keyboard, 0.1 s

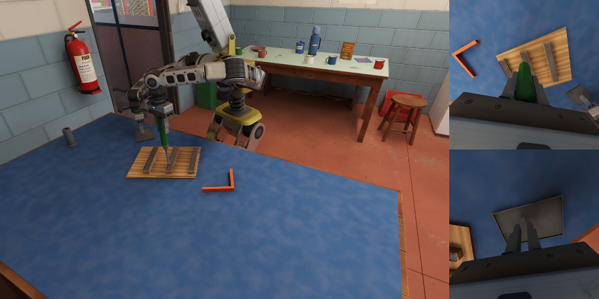R -474 698 1263, 0 100 -1, -39 1 92, 13. L -258 506 924, 1 100 0, -81 1 58, 28. Base. Camera 734, 0 55 84, 100 1 0

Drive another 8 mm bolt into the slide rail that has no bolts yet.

R> f5 L> f4 x28
